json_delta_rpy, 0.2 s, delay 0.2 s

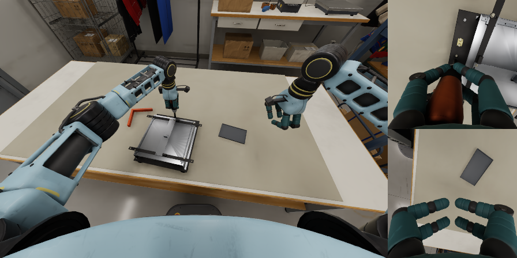R 424 -302 251, 0 0 -100, 99 17 0, 8, tips 19 -12 109, 19 12 109, -19 12 109, -19 -12 109. L 614 107 143, 8 -1 -100, -100 2 -8, 3, tips 22 9 128, 19 -10 129, -19 -1 128, -19 8 131. Base. Head 0 55. Camera 125 0 631, 57 0 -82, 0 -100 0

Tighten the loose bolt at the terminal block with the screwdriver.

{"right": {"position": {"x": -0.2, "y": -0.4, "z": 0.0}}, "left": {"position": {"x": -1.0, "y": 0.1, "z": 0.7}, "grip": 0.00, "middle": {"middle_x": 0.0, "middle_y": -0.2, "middle_z": 0.9}}}
